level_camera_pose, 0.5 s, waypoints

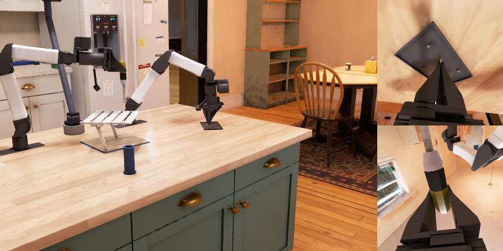R -294 223 1855, 95 7 30, -30 0 95, 27. L 101 522 2072, 11 98 14, -75 -1 66, 1. Camera 548, 0 25 97, 100 0 0
R426556714595507530470500595027 L525630768511598514425499566001

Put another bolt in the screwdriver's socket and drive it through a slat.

R427556715594507533467500594017 L524629767511599512425500566000
